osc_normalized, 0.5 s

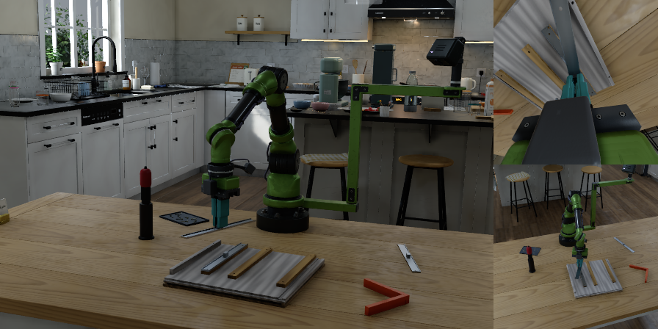R 447 -47 885, 0 0 -100, -46 -89 0, 7. Camera 1947 514 1327, -93 -31 -18, -31 95 2

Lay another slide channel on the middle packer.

[-0.045, 0.449, -0.281, 0.000, -0.003, 0.528, 1.00]
